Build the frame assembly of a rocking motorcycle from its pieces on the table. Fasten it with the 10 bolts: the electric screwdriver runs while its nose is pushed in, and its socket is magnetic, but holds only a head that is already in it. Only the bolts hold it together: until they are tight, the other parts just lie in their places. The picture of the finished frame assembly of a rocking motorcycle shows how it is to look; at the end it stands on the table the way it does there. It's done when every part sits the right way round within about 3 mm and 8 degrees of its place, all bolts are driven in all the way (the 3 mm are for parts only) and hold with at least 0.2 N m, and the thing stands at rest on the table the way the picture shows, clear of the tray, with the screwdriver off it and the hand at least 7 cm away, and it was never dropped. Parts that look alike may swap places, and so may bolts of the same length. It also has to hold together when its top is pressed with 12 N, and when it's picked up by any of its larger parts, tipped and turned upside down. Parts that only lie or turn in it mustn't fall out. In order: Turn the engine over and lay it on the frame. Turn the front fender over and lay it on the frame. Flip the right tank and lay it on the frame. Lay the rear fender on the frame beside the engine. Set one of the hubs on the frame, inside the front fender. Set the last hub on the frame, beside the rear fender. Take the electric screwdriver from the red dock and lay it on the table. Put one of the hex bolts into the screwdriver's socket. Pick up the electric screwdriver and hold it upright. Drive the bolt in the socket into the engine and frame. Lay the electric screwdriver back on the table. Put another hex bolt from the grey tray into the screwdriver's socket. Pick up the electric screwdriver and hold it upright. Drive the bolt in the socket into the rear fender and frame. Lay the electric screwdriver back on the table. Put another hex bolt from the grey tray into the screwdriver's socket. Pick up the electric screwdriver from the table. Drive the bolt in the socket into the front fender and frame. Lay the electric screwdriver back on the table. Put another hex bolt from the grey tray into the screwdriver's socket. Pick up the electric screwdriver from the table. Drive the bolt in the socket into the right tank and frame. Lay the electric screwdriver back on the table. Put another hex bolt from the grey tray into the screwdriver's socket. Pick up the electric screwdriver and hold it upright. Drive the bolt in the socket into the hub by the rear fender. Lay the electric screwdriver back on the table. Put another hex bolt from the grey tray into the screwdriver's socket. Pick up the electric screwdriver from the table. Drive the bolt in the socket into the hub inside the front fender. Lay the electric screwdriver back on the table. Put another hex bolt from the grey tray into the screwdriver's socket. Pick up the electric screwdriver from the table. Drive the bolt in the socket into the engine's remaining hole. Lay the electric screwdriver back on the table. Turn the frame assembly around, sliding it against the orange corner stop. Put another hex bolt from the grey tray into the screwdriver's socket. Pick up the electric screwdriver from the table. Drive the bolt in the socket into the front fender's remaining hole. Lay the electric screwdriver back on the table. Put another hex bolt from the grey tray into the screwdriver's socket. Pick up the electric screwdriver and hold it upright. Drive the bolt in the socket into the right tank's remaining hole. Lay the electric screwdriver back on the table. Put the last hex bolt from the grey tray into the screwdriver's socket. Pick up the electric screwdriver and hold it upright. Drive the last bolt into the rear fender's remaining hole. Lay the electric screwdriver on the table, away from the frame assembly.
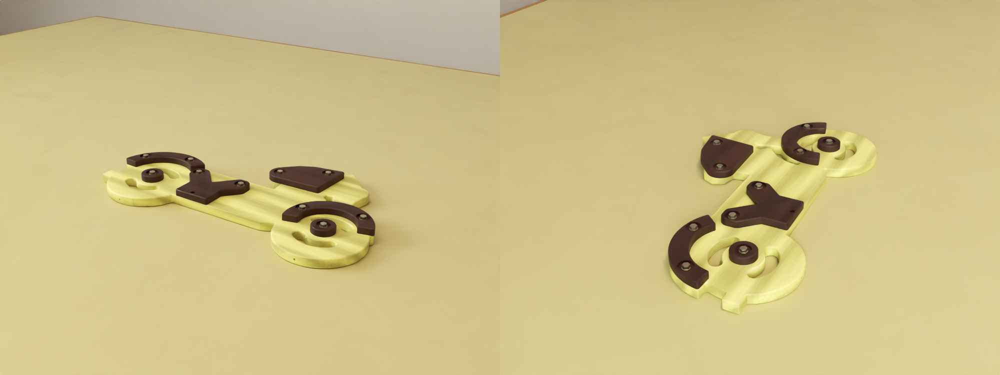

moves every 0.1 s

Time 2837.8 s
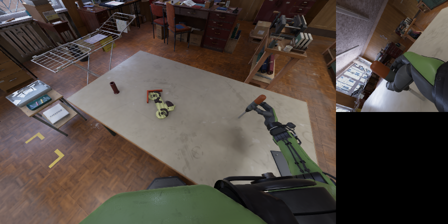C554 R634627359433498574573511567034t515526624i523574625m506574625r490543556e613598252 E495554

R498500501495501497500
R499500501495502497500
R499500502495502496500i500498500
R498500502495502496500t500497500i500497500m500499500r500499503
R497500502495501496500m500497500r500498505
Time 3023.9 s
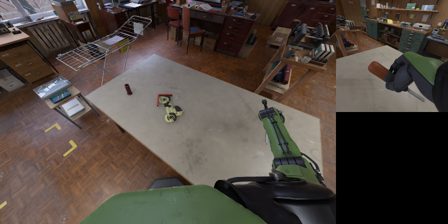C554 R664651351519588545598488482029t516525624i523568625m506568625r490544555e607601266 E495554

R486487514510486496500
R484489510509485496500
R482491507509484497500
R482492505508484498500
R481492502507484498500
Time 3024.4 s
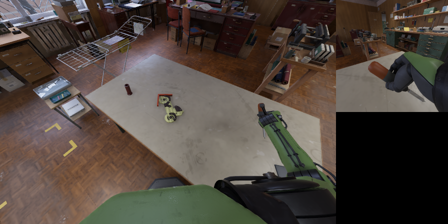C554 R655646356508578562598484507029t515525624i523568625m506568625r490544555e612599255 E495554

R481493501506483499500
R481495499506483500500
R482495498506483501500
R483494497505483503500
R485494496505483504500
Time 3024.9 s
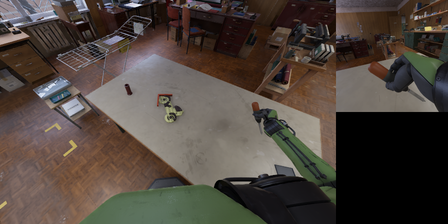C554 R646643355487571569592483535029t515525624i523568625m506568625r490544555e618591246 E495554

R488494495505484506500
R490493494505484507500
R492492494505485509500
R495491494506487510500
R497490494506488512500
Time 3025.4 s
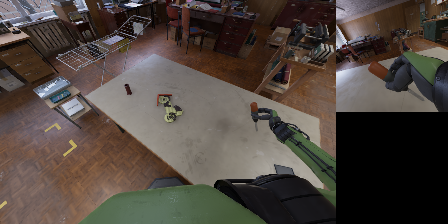C554 R641640353458560568582492557028t515525624i523568625m506568625r490544555e622584243 E495554

R499489493506489513500
R500489493507490513500
R499489493508491513500
R495491493509492513500
R491492493510492513500
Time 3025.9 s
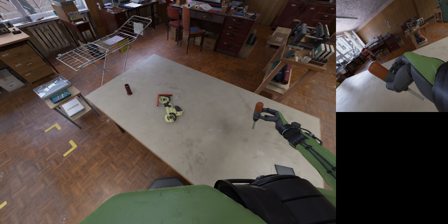C554 R639634349435538566571502570028t514525624i523568625m506568625r490544555e622583244 E495554

R487494491509492513500
R483495490509491513500
R480497487508490513500
R479498484507490513500
R478500480506489513500
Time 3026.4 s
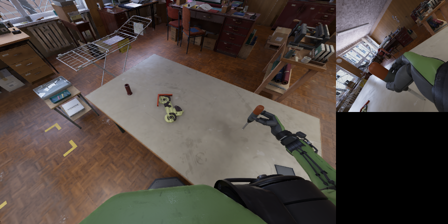C554 R630632342418512557558506582028t514525624i523568625m506568625r490544555e619591244 E495554

R477501476506489513500
R479509474505492512500
R481518474503496511500
R485522480502499508500
R490518487501501504500t505528490
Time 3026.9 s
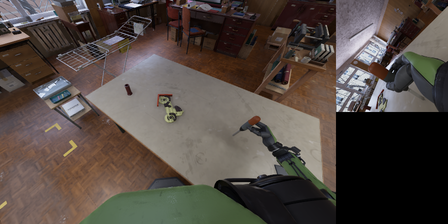C554 R620639330413492549548511587028t514525624i523568625m506568625r490544555e613599241 E495554

R495511494
R499504498500501500500
hold
hold
hold
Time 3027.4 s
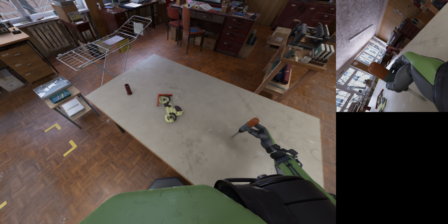C554 R620641329414492550549511587028t515525624i523568625m506568625r490544555e611601241 E495554

hold
R499499500
hold
hold
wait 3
Rm499485494
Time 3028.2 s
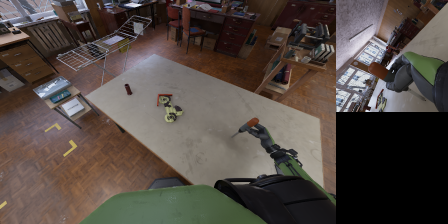C554 R620641329414492550549511587028t515525624i523568625m506568625r490544555e611601240 E495554

hold
hold
Rm500486494
hold
hold
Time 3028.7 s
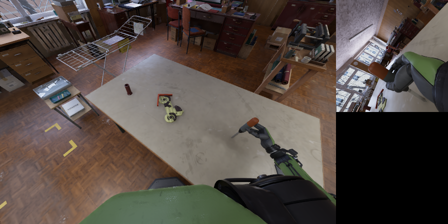C554 R620641329414492550549511587028t515525624i523568625m506568625r490544555e611601240 E495554

hold
hold
hold
hold
hold
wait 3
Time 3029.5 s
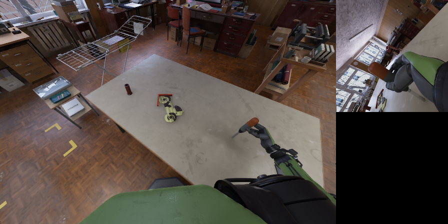C554 R620641329414492550549511587028t515525624i523568625m506568625r490544555e611601240 E495554

hold
hold
R499501501499501499500
R499502502498501499500
R499502502498501498500t504528491
R499501501
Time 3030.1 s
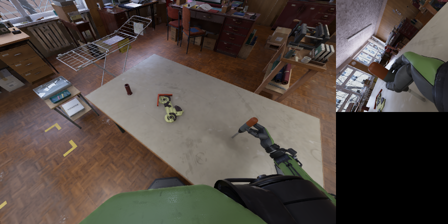C554 R620642330414494551550512586028t515525624i523568625m506568625r490544555e612601240 E495554

hold
R499500500t502515496i500492498m500493497
Rt500501500i500500501m500500501
Rt500499500i500502500m500501500
Rt500498500i500503500m500503500
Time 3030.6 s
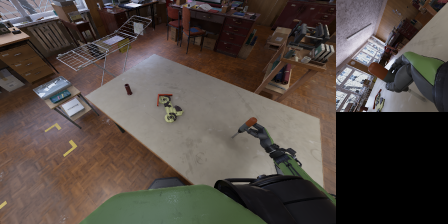C554 R619642330414495551550512586032t515523624i523569626m506569626r490544555e612601240 E495554

Rt500498499
Rt500498500
hold
hold
R499500500499500499500
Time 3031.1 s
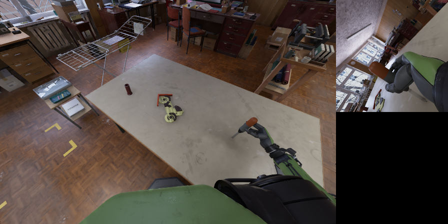C554 R620642330414495551550512586036t515520624i523572626m506572625r490544555e612601240 E495554

R499500501498500497500
R499500501497500495500
R498500501497499495500
R497500501497499495500
R497499501497499495500
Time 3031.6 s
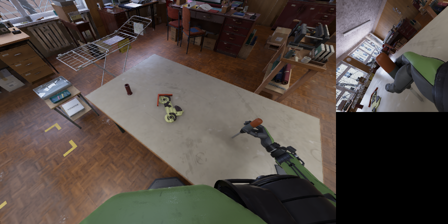C554 R619643330414504550550512586037t515520624i523572626m506572625r490544556e614598238 E495554

R497499501497499495500r500499501
R498500501497500495500
R498500501497500495500r500499501
R498500501497499495500
R498500501497499495500
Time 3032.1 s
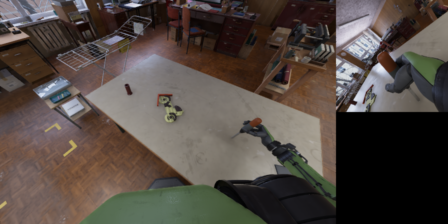C554 R618643331414514549550512586037t515520624i523572626m506572625r490542557e617593237 E495554

R497500501497499495500
R497500501497499495500r500501500
R497500501497499495500
R498500501497499495500
R498500501498499495500
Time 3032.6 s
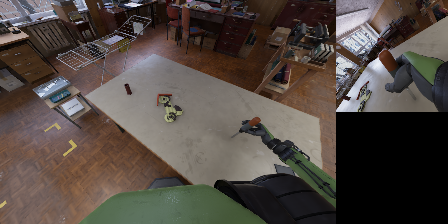C554 R617643332415524546550512586037t515520624i523572626m506572625r490543557e620589236 E495554

R498500501498499494500
R498500501497499494500
R498500501497499495500
R498500501497499495500
R498501501498499495500
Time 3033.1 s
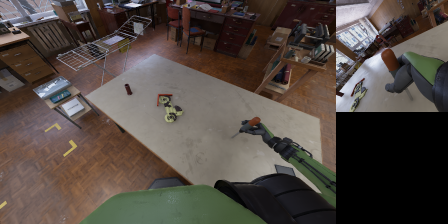C554 R616644332417535543549511586037t515520624i523572626m506572625r490543557e622584236 E495554

R498500501498499495500
R498500500498499496500
hold
hold
Ri499499499
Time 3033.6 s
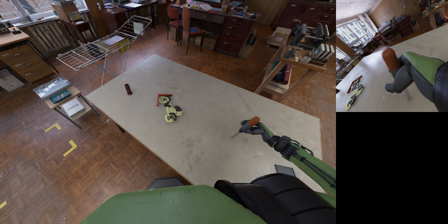C554 R615644332418540541549511587037t515520624i523572626m506572625r490543557e623582237 E495554

Rt500505500i500499500m501495500r500497509
hold
Rt500505500i501501500m500495500
Rt500504500m500495500
Rt500504500m500500499
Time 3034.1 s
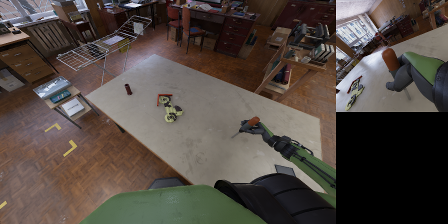C554 R616644332418540541549511587029t515526624i524572625m506567626r490540565e623582237 E495554

Rt500504500m500501499r500500501
Rt500504500
Rt500504500
Rt500504500
Rt500504500
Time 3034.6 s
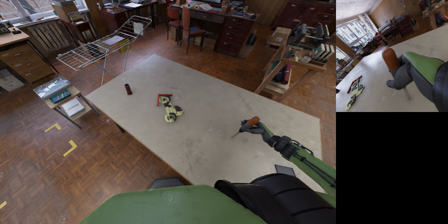C554 R615644332418540541549511587024t515532624i524572625m506569625r490540566e623582237 E495554

Rt500504500
Rt500504500
Rt500503500
Rt500504500
hold
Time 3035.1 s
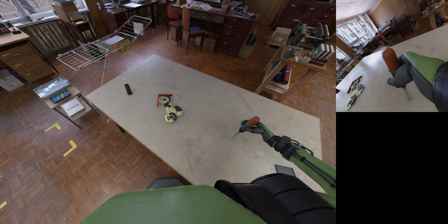C554 R615644332418540541549511587019t515537624i524572625m506569625r490540566e623582237 E495554

Rt500504500
Rt500504500
Rt500502500
Rt500505498i500497500m500496499r500500499
Rt501514493i499492498m500492497r500500497
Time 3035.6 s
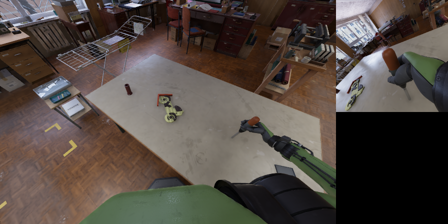C554 R615644332418540541549511587013t515543624i524572625m506569625r490540565e623582237 E495554

Rt503523488i499487497m499487495
Rt503522488i499488497m499487495r500500497
R500498500i499492498r500500497
R500494500500498499500i499495499
R500490500500496499500t501520490r500500497
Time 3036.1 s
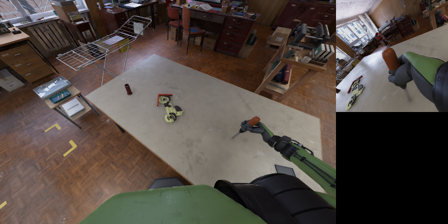C554 R615644332418540541548511587003t517547621i523564623m506564624r490541562e623581237 E495554

R499489500500495499500
R500491499500496500500r500501497
R500494499
Rt500520490
Rr499501498
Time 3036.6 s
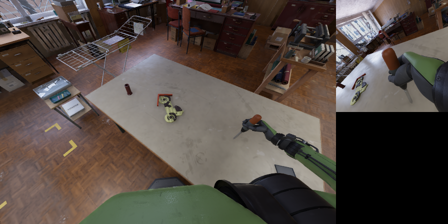C554 R615640332415540535543511590002t517547622i523565623m506563624r490543559e624578238 E495554

hold
hold
hold
Rt499520490
hold
hold
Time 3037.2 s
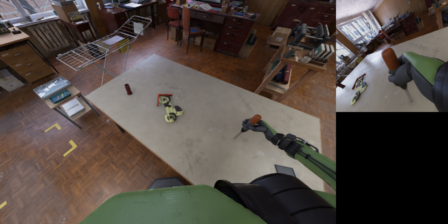C554 R615640332415540536543511590002t517547622i523565623m506563624r489545558e624578238 E495554

hold
Rt499519490
hold
Ri500495499
hold
Rt498519491
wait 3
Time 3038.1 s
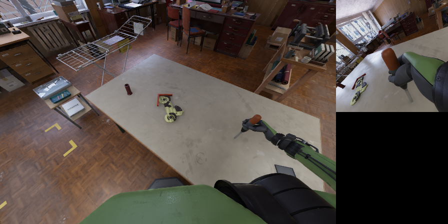C554 R615640332415540536543511590003t516546622i523564623m506563624r489545558e624578238 E495554

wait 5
Rt498519490
hold
hold
hold
Rt497519491
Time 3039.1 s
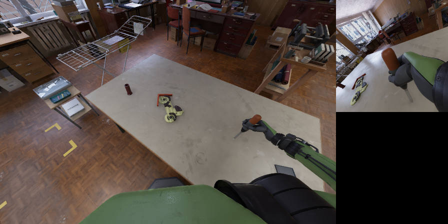C554 R615640332415540536543511590002t516546621i523564623m506563624r489545558e624578238 E495554

hold
hold
hold
hold
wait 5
Rm500491496
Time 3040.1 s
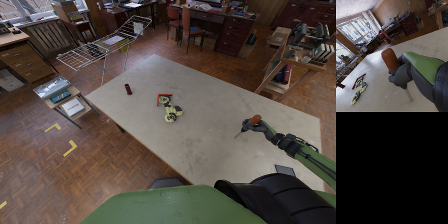C554 R615640332415540536543511590003t515546622i523564623m506563624r489545558e624578238 E495554

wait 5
Rt497519491
hold
hold
Ri500496500
hold
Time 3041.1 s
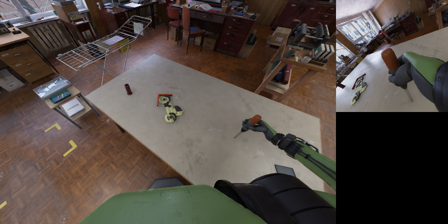C554 R615640332415540536543511590003t515546622i523564623m507562624r489545559e624578238 E495554

hold
Ri500496499
hold
hold
hold
hold
hold
hold
Rt498519491
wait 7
Rt499519491
hold
hold
hold
hold
hold
hold
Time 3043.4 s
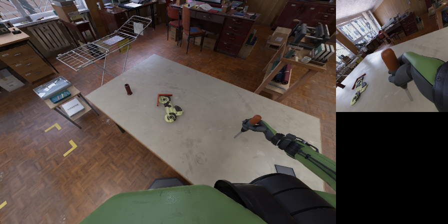C554 R615640332415540536543511590003t515546622i524564624m507562624r489545559e624578238 E495554

Rm499491495
hold
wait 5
R501494501499499500500
R502486504498498501500
R501480505497495501500
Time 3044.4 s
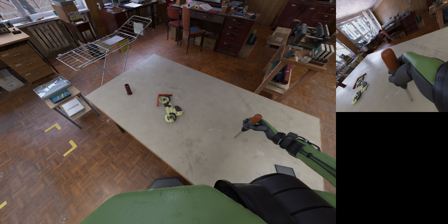C554 R616638332415540534541512590003t515546622i524564624m506562623r489545558e625576240 E495554

R497477503498492500500
R496478502499490498500
R496481502500491498500
R497486501500493498500
hold
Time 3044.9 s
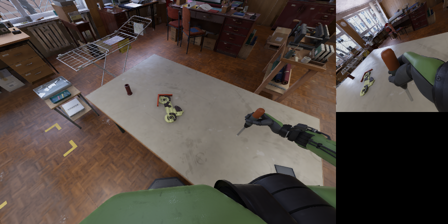C554 R614629333411542520528514595003t515546622i524564624m506562623r489545558e628567245 E495554

hold
hold
hold
R500499500500500500500
hold
R498499501 B500500506
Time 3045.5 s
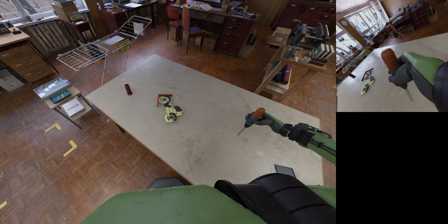C554 R614628333411542520527514595003t515546622i524564624m506562623r489545558e628566245 E495554

R492497504 B500500518
R482493510500498499500i499496499 B500500536
R472490514500496498500t500519491 B500500551
R468489514500496497500 B500500563
R472490511500496498500 B500500570
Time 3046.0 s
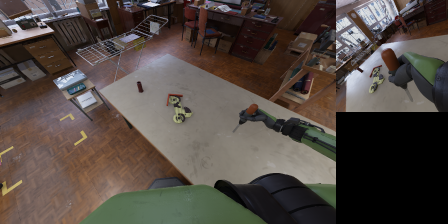C554 R604625337411543516524513596002t515546622i523564623m506562623r489545558e628563247 E495554

R480492507500497498500 B500500572
R489495503 B500500568
R498499500i500496499 B500500562
R507502498500501501500 B500500551
R516505495500503501500t499518491 B500500536
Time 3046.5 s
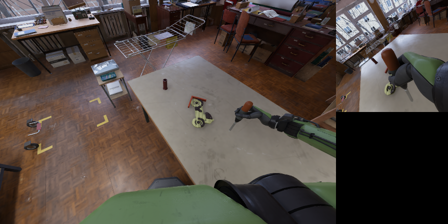C554 R600624339411544514521513597002t515546622i523563623m506562623r489545558e629561249 E495554

R525508491501504501500 B500500519
R530509487501504501500
R529509486500503501500t499518492
R521506490500502501500
R511503495500501501500
